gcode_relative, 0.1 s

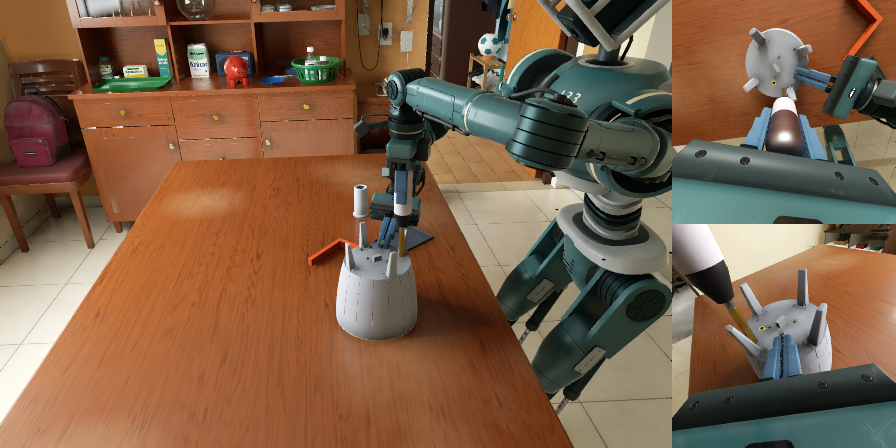R 473 71 155, 36 84 -41, 92 -40 1, 2. L 441 114 293, -1 -1 -100, -38 -93 1, 36. Base. Camera 595 1004 716, -2 -88 -48, -100 3 -3

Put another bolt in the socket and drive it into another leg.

T1 G91 G1 X0.0 Y0.0 Z0.0 A0.0 B0.0 C0.0 S0.0
T2 G91 G1 X0.0 Y0.0 Z0.0 A0.0 B0.0 C0.0 S0.4
